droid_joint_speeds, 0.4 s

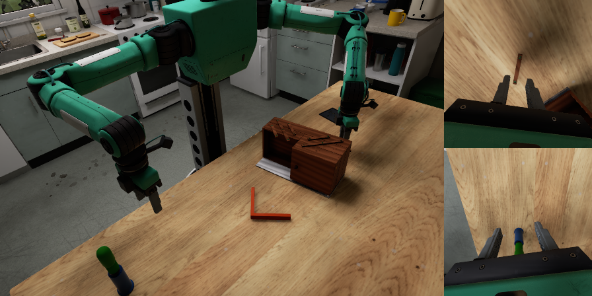R joints 82 87 -83 97 -90 89 -88, 480 -606 1012, 0 0 -100, 99 14 0, 61. L joints 79 36 -104 93 79 -70 106, 591 181 829, 0 1 -100, 72 -70 0, 30. Torso joints 674. Base. Camera 1002 -740 1544, -63 47 -61, 65 75 -10

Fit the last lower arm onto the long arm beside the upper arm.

[0.00, 0.00, 0.00, 0.00, 0.00, 0.00, 0.00, 0.44, -0.04, -0.02, -0.01, -0.03, -0.02, 0.02, -0.01, 0.76, 0.000, 0.000, 0.000, 0.000]
